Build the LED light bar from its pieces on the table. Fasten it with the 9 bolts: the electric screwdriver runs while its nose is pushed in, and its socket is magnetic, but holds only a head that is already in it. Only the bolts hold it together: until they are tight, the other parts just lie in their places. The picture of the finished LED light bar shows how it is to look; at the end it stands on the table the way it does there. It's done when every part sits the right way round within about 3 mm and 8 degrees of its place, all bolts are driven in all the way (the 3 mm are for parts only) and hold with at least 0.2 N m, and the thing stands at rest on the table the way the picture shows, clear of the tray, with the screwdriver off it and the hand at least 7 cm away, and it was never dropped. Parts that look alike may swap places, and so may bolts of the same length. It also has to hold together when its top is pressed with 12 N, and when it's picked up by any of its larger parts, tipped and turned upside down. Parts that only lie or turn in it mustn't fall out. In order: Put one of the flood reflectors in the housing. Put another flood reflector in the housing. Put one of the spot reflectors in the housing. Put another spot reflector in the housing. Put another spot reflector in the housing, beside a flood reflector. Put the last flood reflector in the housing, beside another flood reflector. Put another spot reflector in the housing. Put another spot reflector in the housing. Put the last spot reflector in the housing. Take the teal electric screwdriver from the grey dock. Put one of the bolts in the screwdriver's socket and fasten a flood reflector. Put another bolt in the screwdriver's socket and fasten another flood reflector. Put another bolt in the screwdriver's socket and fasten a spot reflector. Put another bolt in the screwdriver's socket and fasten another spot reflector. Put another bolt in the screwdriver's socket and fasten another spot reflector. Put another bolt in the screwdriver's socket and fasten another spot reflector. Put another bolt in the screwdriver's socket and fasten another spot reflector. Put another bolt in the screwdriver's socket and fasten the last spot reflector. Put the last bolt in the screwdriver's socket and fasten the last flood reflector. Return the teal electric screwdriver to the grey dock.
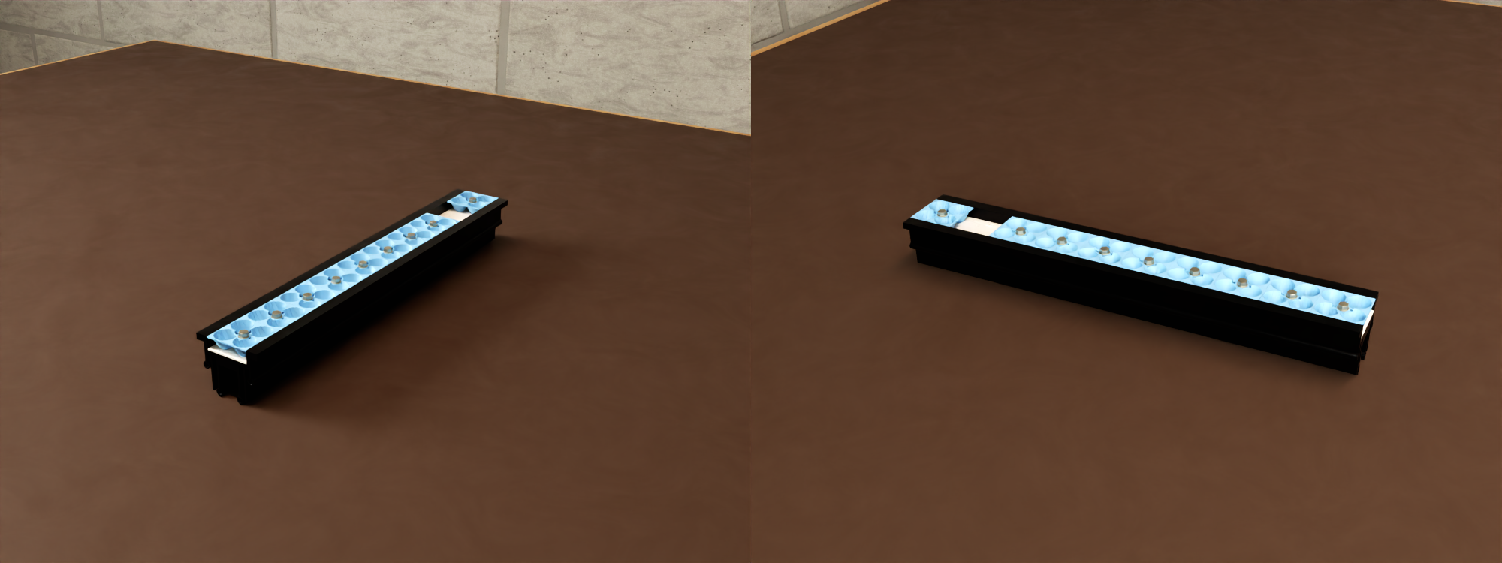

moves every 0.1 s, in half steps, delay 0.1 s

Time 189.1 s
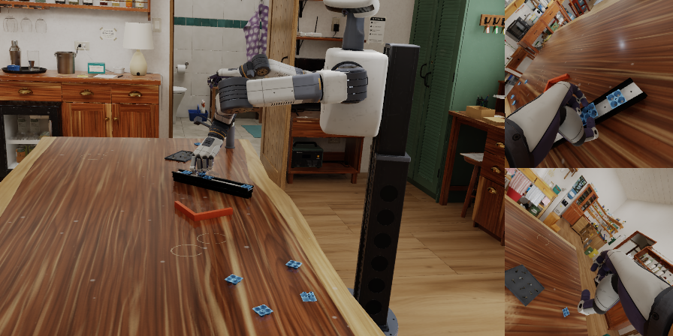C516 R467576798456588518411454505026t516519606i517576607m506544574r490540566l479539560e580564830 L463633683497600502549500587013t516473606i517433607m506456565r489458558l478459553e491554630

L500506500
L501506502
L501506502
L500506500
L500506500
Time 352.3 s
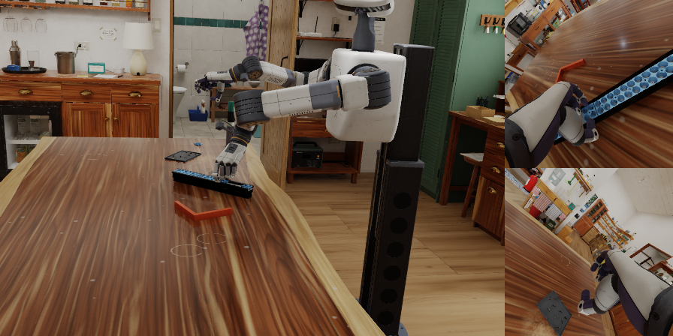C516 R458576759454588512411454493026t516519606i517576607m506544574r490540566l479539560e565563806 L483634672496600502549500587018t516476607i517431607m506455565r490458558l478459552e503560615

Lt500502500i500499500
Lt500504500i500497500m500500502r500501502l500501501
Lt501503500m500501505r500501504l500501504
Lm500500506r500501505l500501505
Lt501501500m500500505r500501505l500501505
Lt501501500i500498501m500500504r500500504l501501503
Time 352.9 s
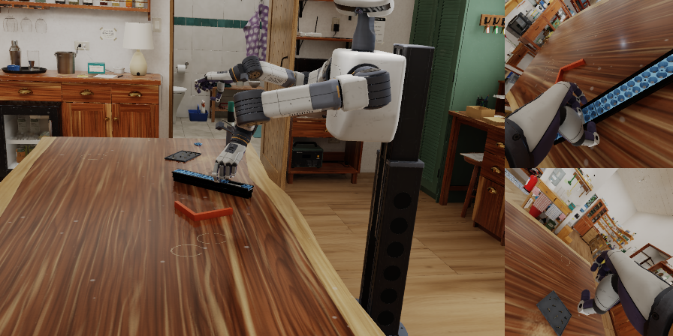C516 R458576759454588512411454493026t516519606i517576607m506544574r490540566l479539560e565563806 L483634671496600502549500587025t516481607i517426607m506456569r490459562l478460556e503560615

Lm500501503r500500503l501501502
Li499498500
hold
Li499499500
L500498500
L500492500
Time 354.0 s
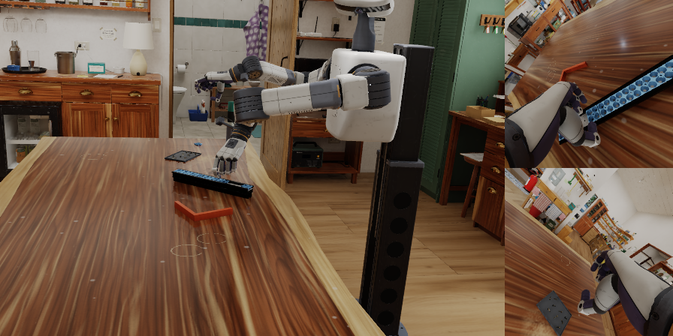C516 R458576759454588512411454493026t516519606i517576607m506544574r490540566l479539560e565563806 L483628672496600502549500587026t517482606i516424607m506457574r490460566l479461559e503557614

hold
hold
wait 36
L500498500501500502500
L502488499501500504500
R500498500 L502472499502500506500
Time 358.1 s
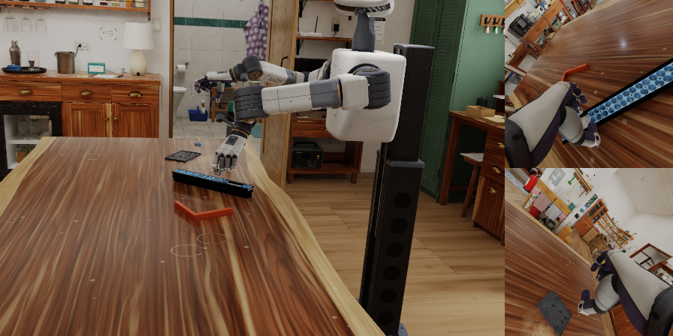C516 R458576759454588512411454493026t516519606i517576607m506544574r490540566l479539560e565563806 L483627672496600503549500587026t517482606i516424607m506457574r490460566l479461559e503557614

R500494500 L503444500504500509500
R500492500 L504420502509500513500e494454482
R500490500 L503402500509500516500
R500488500 L502396499510500517500e496418483
R502488499501500502500e496504501 L503400500510500517500e499402488
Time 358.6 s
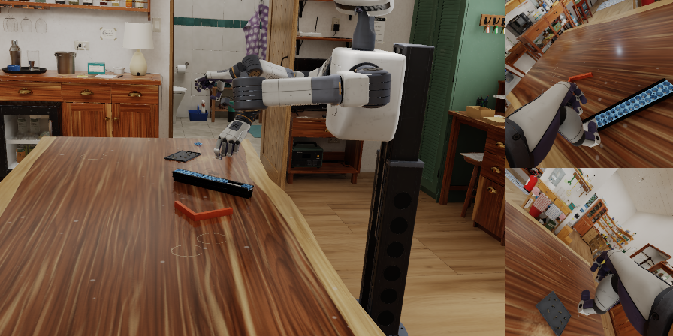C516 R458574759454588512411454493026t516519606i517576607m506544574r490540566l479539560e565561806 L483609672484598509549500587026t517482606i516424607m506457574r490460566l479461559e501544610

R502486499 L502402499510500517500e505398489
R502488499 L503402498509500516500e512404486
R500478503 L500394500509500516500e518400487
R501484502 L503398500510500517500e523404488
R500484503500500503500 L504400499510500517500e530406486
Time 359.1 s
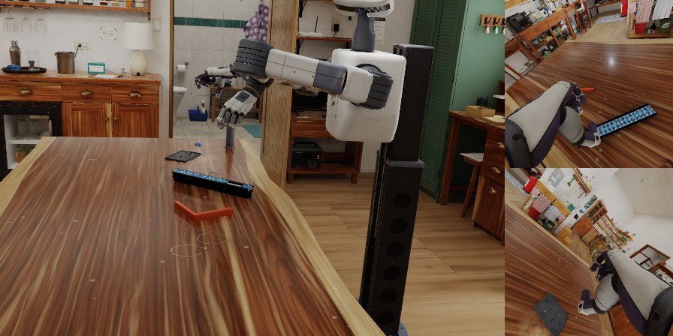C516 R458571759453587513412454493026t516519606i517576607m506544574r490540566l479539560e564562806 L483585672471594516549500587026t517482606i516424607m506457574r490460566l479461559e503523607

R500488503 L505404497509500516500e530420481
R500490500 L505406494509500516500e538418481
R500494500 L503428493508500511500e533434484
R499496498 L500452497506500508500
L498478501
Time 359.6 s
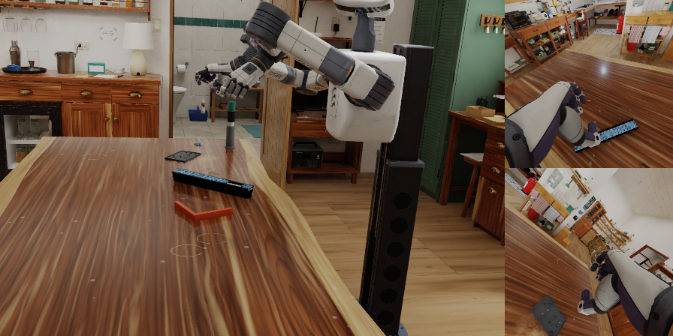C516 R458567759452587512412453493026t516519606i517576607m506544574r490540566l479539560e564561806 L484561671458587524549500587026t517482606i516424607m506457574r490460566l479461559e512501603

hold
L498500501
hold
hold
R500500500
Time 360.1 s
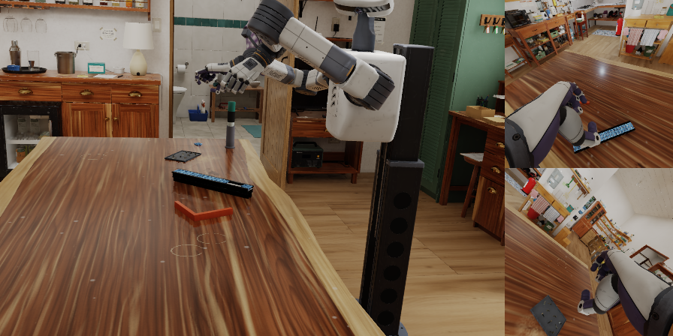C516 R457567759452587512412453493026t516519606i517576607m506544574r490540566l479539560e564561806 L484558672456586525549500587026t517482606i516424607m506457574r490460566l479461559e513500603

hold
B501495497
B502484491
B504469483
B506455476
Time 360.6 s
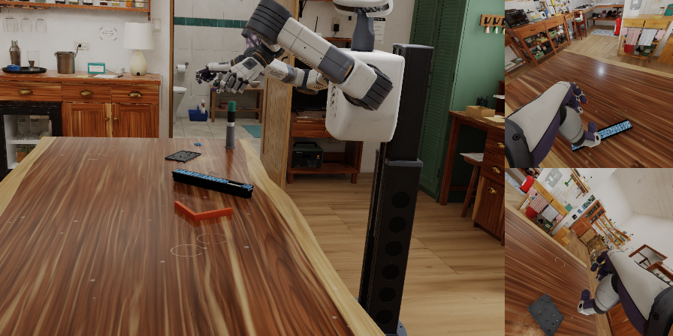C516 R458567764452587514412453494026t516519606i517576607m506544574r490540566l479539560e565561808 L483558676457586526551499586026t517482606i516424607m506457574r490460566l479461559e512500606

B509445471
B511440468
B512439467
B512445470
B512453474
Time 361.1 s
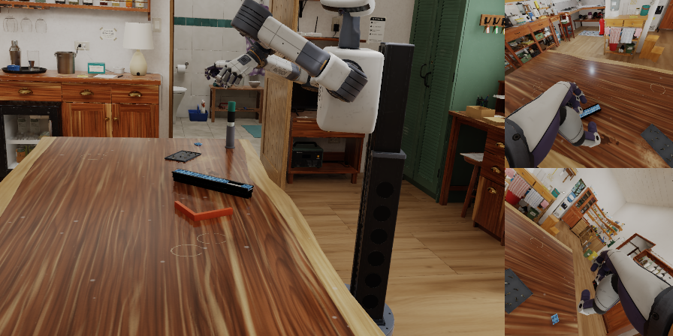C516 R464568810454587518412453504026t516519606i517576607m506544574r490540566l479539560e574561839 L479558720460587530560500580026t517482606i516424607m506457574r490460566l479461559e500500643

B510464480
B507478487
B503490494
B503490494
B507479488
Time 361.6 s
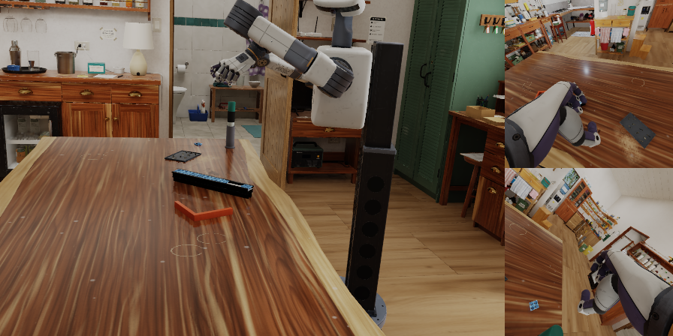C516 R467568831455587520412453508026t516519606i517576607m506544574r490540566l479539560e580561857 L478558740462587532564500577026t517482606i516424607m506457574r490460566l479461559e494500667

B512464479
B516451472
B520444467
B522442466
B523444467
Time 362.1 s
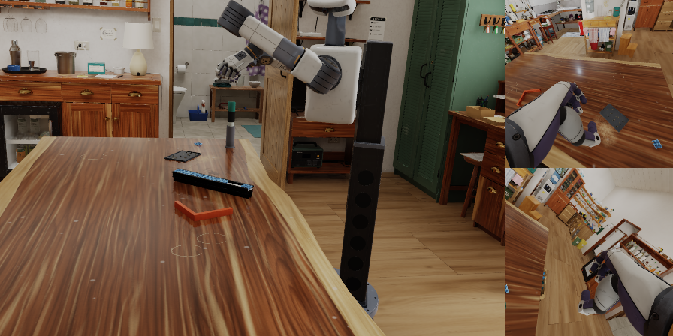C516 R474568865457587524413453516026t516519606i517576607m506544574r490540566l479539560e588561877 L476558774465587536571500571026t517482606i516424607m506457574r490460566l479461559e487500694

B522451471
B518462477
B512474484
B506488492
B504493495
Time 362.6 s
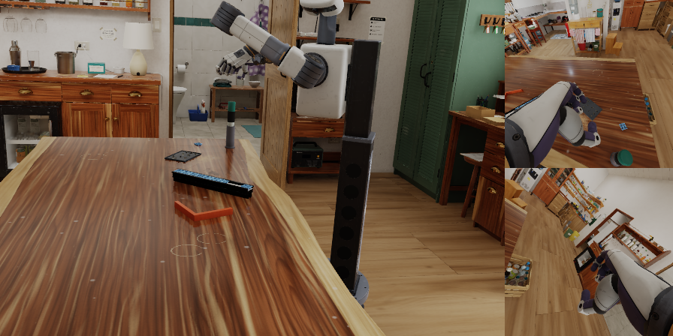C516 R481568898459587528415453524026t516519606i517576607m506544574r490540566l479539560e598561903 L476558807468587538577500564026t517482606i516424607m506457574r490460566l479461559e479500731

B508486490
B515471482
B522459475
B528451470
B532447467
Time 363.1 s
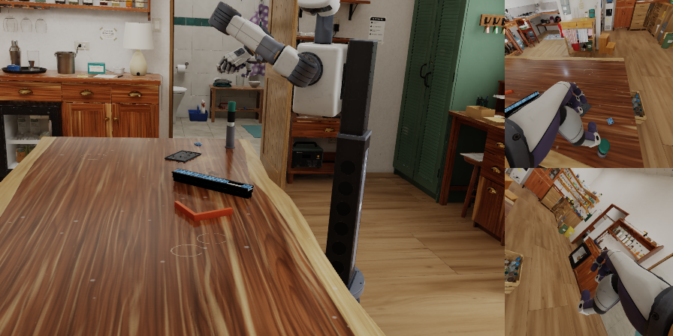C516 R487567916461587531417452528026t516519606i517576607m506544574r490540566l479539560e602561914 L476558825470586541580500560026t517482606i516424607m506457574r490460566l479461559e475500747

B532448467
B530454470
B526463474
B520473481
B511485490
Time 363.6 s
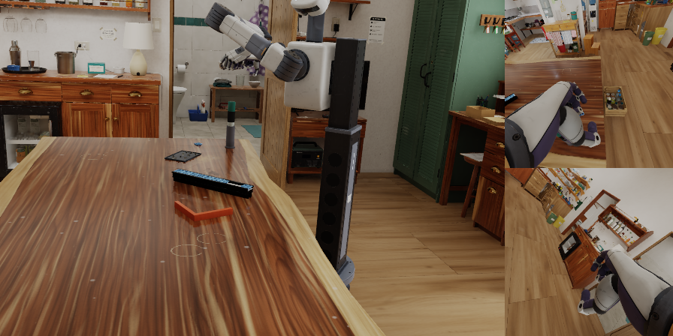C516 R498568955464587534420453537026t516519606i517576607m506544574r490540566l479539560e612561940 L477558866475587543586500551026t517482606i516424607m506457574r490460566l479461559e468500788

hold
hold
hold
hold
hold
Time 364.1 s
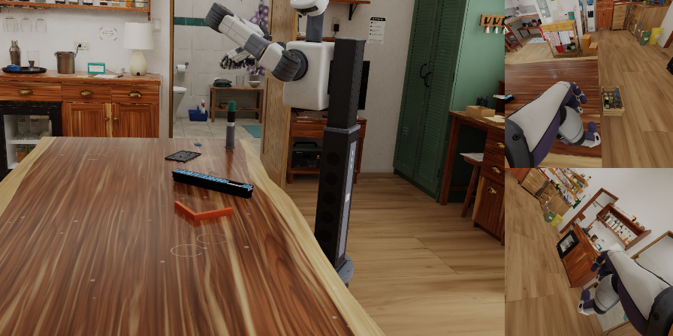C516 R499567956465587535421452538026t516519606i517576607m506544574r490540566l479539560e614561944 L477558868475586544587500550026t517482606i516424607m506457574r490460566l479461559e467500794

hold
hold
hold
hold
hold
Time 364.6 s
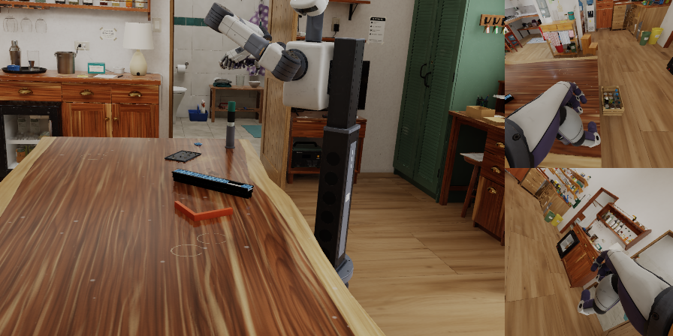C516 R499567957465587535421453538026t516519606i517576607m506544574r490540566l479539560e614561944 L477558868475586544587500550026t517482606i516424607m506457574r490460566l479461559e467500795

hold
hold
hold
hold
hold
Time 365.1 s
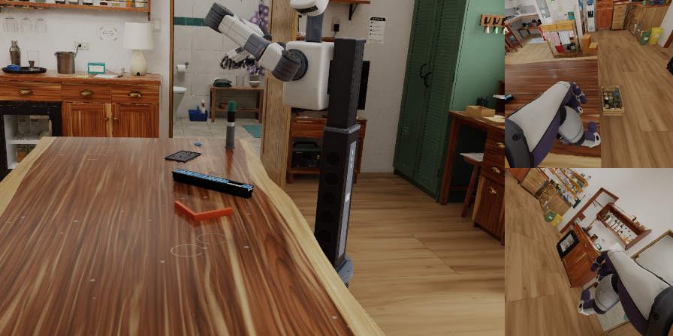C516 R499567957465587535421453538026t516519606i517576607m506544574r490540566l479539560e614561944 L477558869475586544587500550026t517482606i516424607m506457574r490460566l479461559e467500795

hold
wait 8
L496506498
L489514491497504500500
L476532480493508497500
L461554466488512496500
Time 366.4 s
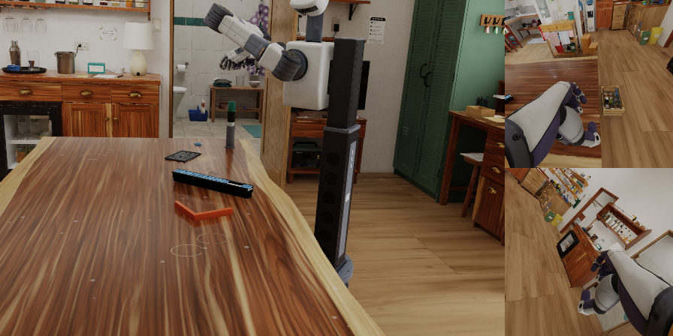C516 R499567957465587535421453538026t516519606i517576607m506544574r490540566l479539560e614561944 L476559868475587543587500549026t517482606i516424607m506457574r490460566l479461559e466500794

L455570458485516496500
L454576456485518496500e468534449
L456576455485518496500
L454576449485518496500
L453574448485518496500
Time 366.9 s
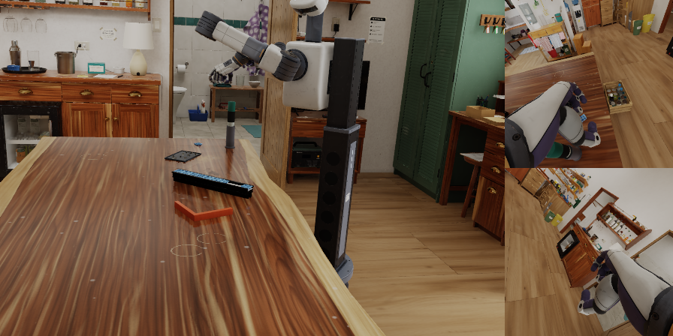C516 R499567957465587535421453538026t516519606i517576607m506544574r490540566l479539560e614561944 L464578856485593534594502535026t517482606i516424607m506457574r490460566l479461559e457511779

L448576448485518496500e481532442
L448580451485518496500
L448578454485518496500
L448580451483518497500e490534451
L450576450483518497500
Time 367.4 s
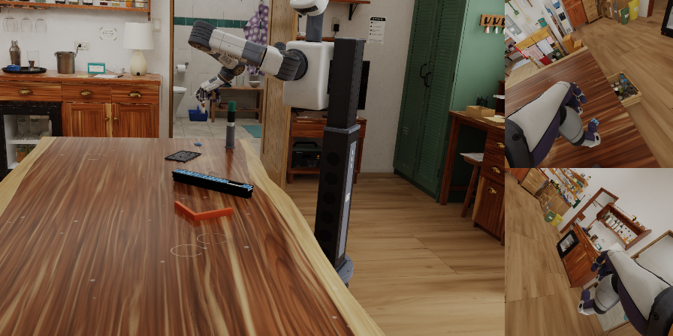C516 R499567957465587535421453538026t516519606i517576607m506544574r490540566l479539560e614561944 L451599843493597522598502519026t517482606i516424607m506457574r490460566l479461559e453520765

L451576449485518496500
L448576448485518496500e493552446
L448576451485518496500e495566445
L449576456486516498500e498564452
L455568461487516499500
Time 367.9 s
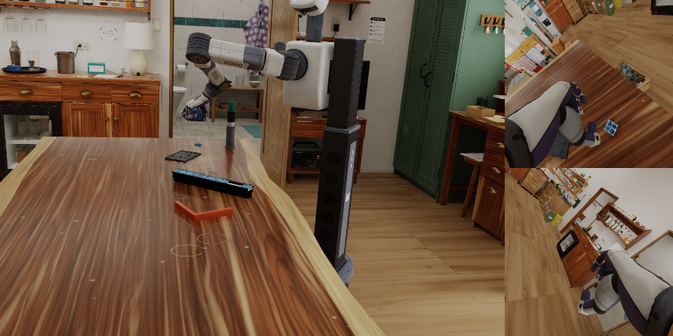C516 R498567957465587535421453538026t516519606i517576607m506544574r490540566l479539560e614561944 L438619829500600509600500502026t517482606i516424607m506457574r490460566l479461559e452534752

L463560465488514501500e503544473
Re500500500 L472546471491512501500
L480534480494508502500e503528483
Re502492499 L487518489
Le501512494
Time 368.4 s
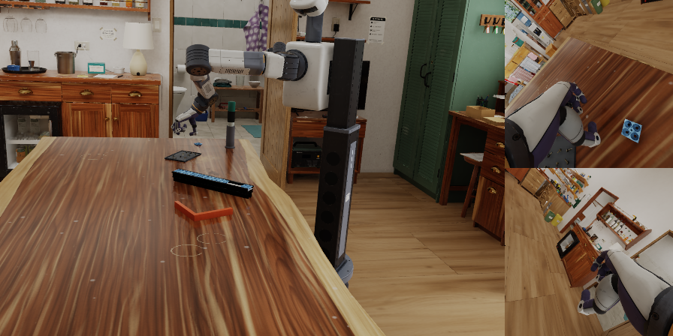C516 R498567957465587535421452538026t516519606i517576607m506544574r490540566l479539560e614562944 L431631822500600500600500492026t517482606i516424607m506457574r490460566l479461559e452540748

L498498501500500500500
L502502499
hold
hold
hold
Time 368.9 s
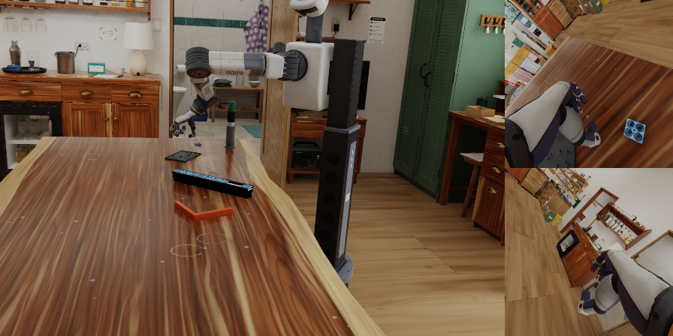C516 R499567957465587535421453538026t516519606i517576607m506544574r490540566l479539560e614562944 L430632821500600500600500491026t517482606i516424607m506457574r490460566l479461559e452541747

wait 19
L500494500
L500480500501500502500
L502458499502500503500
L499434496502500506500
L499416496503500508500e510458473
Re502494499 L500412500503500508500
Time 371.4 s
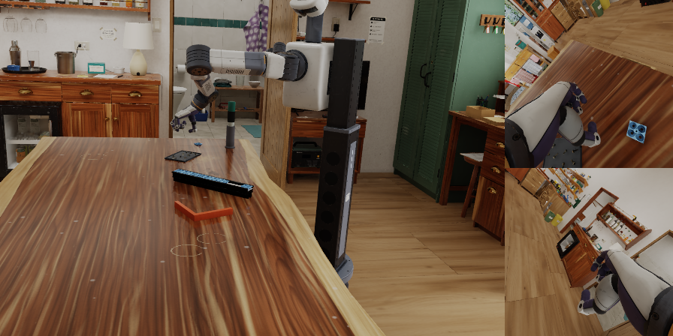C516 R498567957465587535421453538026t516519606i517576607m506544574r490540566l479539560e614562944 L430624821498600501600503491026t517482606i516424607m506457574r490460566l479461559e453538744

L501422502503500508500
L498440501503500505500
L499466498
hold
hold
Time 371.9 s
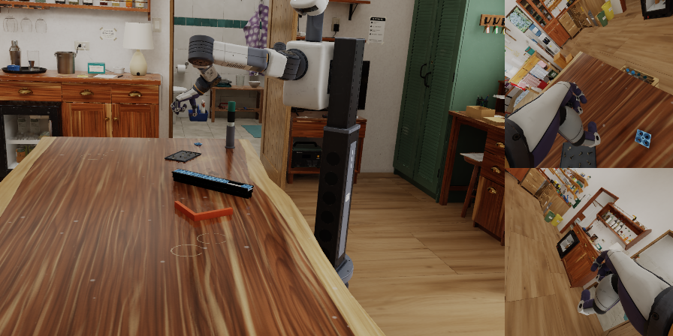C516 R499567957465587535421453538026t516519606i517576607m506544574r490540566l479539560e614561944 L430607821492600504599508492026t517482606i516424607m506457574r490460566l479461559e455529739

hold
hold
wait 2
B498503497
B491512487
B481524474
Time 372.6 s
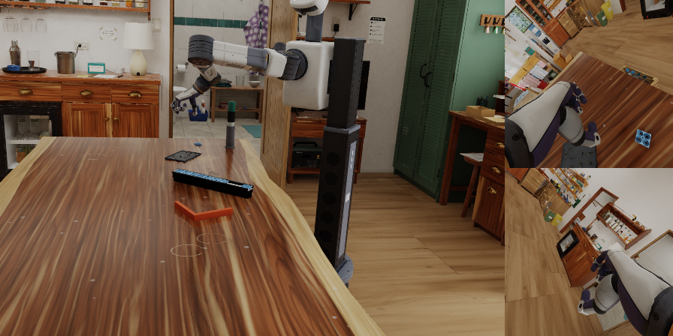C516 R501568957466587535421453539026t516519606i517576607m506544574r490540566l479539560e616561941 L430607821493600504599508490026t517482606i516424607m506457574r490460566l479461559e455529739

L501498494501500502500 B472535462
B465542454
B460544449
B459542450
B463537455
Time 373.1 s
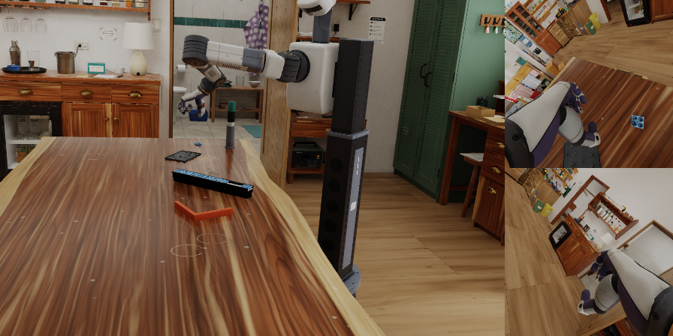C516 R528567942471587540428452550026t516519606i517576607m506544574r490540566l479539560e637561914 L438607818493600505597508476026t517482606i516424607m506457574r490460566l479461559e451529734

B470528464
B480516477
hold
hold
L499502506
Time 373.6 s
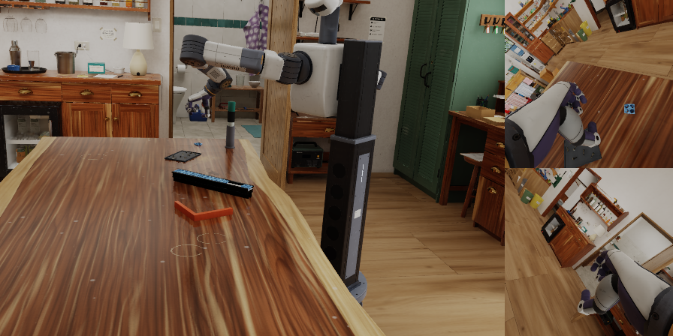C516 R545567931474587543432452556026t516519606i517576607m506544574r490540566l479539560e654561890 L445606816493600506594509467026t517482606i516424607m506457574r490460566l479461559e450529730

hold
hold
hold
hold
hold
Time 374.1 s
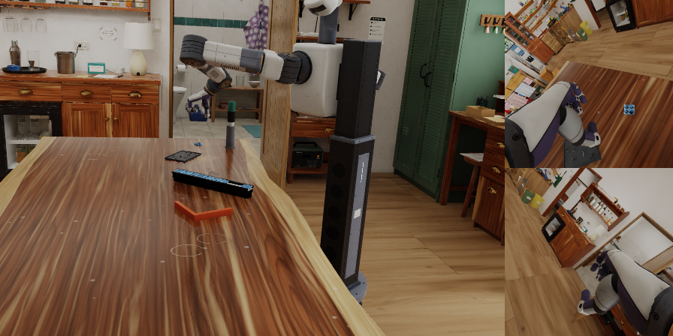C516 R545567931474587543432452556026t516519606i517576607m506544574r490540566l479539560e653561890 L445606816493600506594508468026t517482606i516424607m506457574r490460566l479461559e450529730

hold
hold
hold
hold
hold
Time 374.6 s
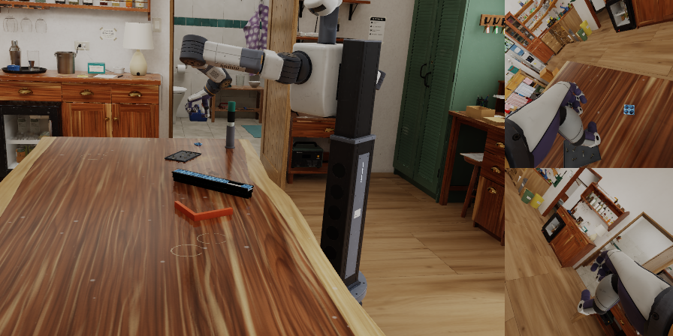C516 R545567931475587543432453556026t516519606i517576607m506544574r490540566l479539560e653561890 L445606816493600506594508467026t517482606i516424607m506457574r490460566l479461559e450529730

hold
hold
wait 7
L500502500500504500500
L501504502500510500500
L502508506500522500500
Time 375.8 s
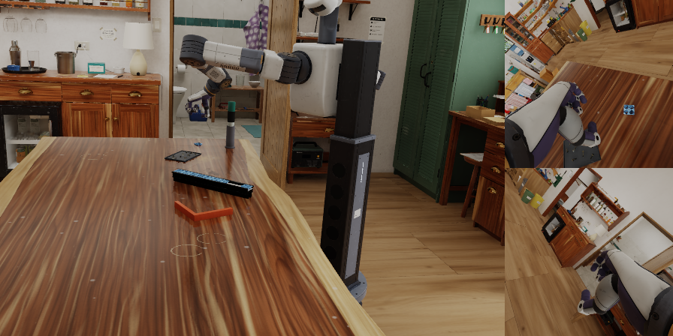C516 R545567931475587542432453556026t516519606i517576607m506544574r490540566l479539560e653561890 L445607816493600506594508467026t517482606i516424607m506457574r490460566l479461559e450529730

L500514510497540500500
L498518514497556500500e504502470
L499520516497564500500
L498518518498566501500e502516469
L500520520498566501500
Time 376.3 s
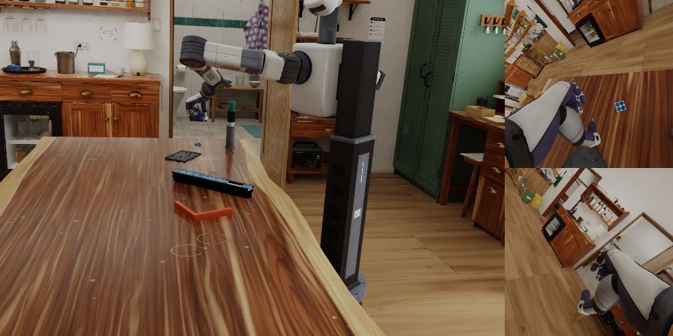C516 R545567931474587542432453556026t516519606i517576607m506544574r490540566l479539560e653561890 L445610819496600505575507434026t517482606i516424607m506457574r490460566l479461559e450530725

L500522520497568500500e500512493
L501522522497568500500e498512504
L502522520499562498500
L501520519499556498500e496490530
Re498506501 L497514517498548501500e496504525
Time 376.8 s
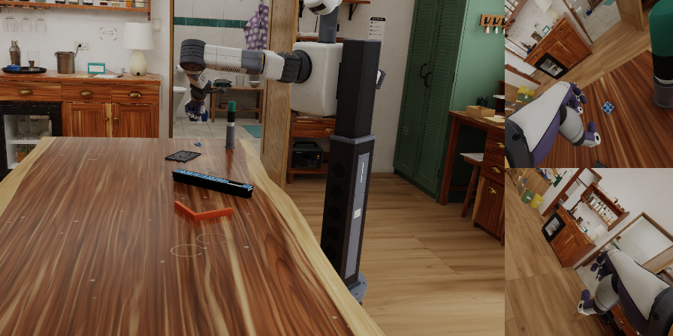C516 R545567931475587543432453556026t516519606i517576607m506544574r490540566l479539560e654561890 L445616824499600504525504403026t517482606i516424607m506457574r490460566l479461559e450533724

L497516517498546501500e496538512
L499518516498550501500e496568508
Re500496500 L500518514497556500500
L500520517497560500500
L501522519499564498500
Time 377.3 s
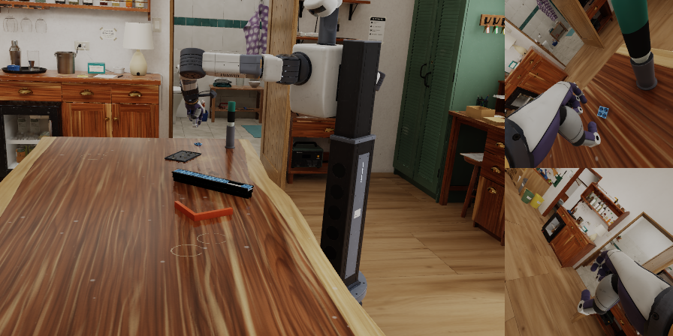C516 R545567931475587542432453556026t516519606i517576607m506544574r490540566l479539560e653562890 L445620828500600502481502402026t517482606i516424607m506457574r490460566l479461559e449542729

L500536517498564501500
L498548518498560501500
L499558516498554501500
L499564513500550503500
L500556510500536503500
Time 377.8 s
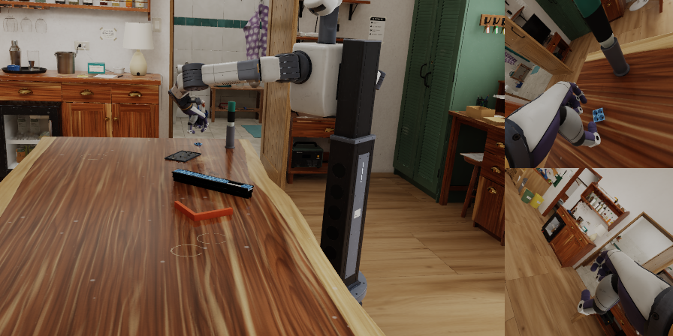C516 R545567931475587543432453556026t516519606i517576607m506544574r490540566l479539560e653561890 L445631832501600500433500426026t517482606i516424607m506457574r490460566l479461559e450556744

L502546506500520500500
L501530502500508500500
L500520497
hold
L500502500
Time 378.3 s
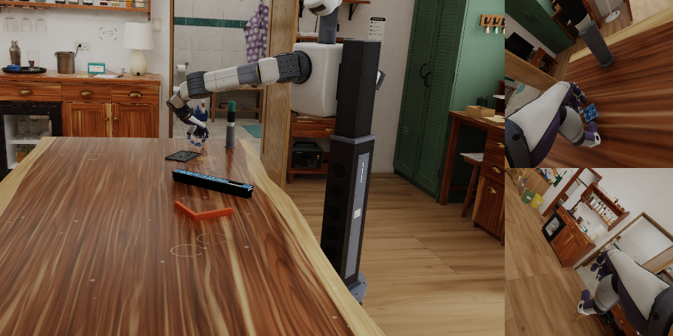C516 R545567931475587543432453556026t516519606i517576607m506544574r490540566l479539560e653561890 L445641833500600500421500439026t517482606i516424607m506457574r490460566l479461559e453564753

hold
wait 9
L498502501
L500506503e499496506
L502508503
L502508503
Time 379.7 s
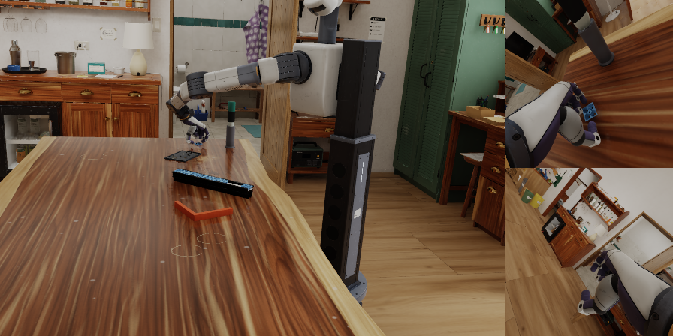C516 R545567931475587543432453556026t516519606i517576607m506544574r490540566l479539560e653562890 L445642834500600500421500439026t517482606i516424607m506457574r490460566l479461559e453563754

L502508503
L501510502
L501508502
L500508503
L500510503
